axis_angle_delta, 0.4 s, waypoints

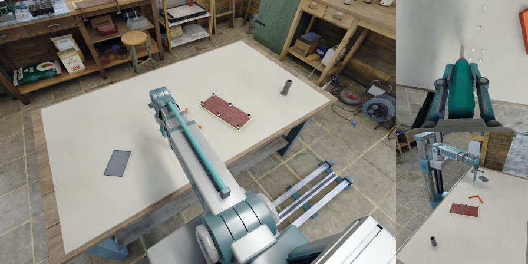R 589 -54 145, -2 0 -100, 25 -97 -1, 28. Base. Camera 18 130 902, 51 -33 -79, -54 -84 0

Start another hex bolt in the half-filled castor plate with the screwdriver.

position: 0.0 0.2 0.1; rotation: -0.30 -0.90 -0.33 0.1; gripper: 0.0
base: 0.0 0.0 0.0
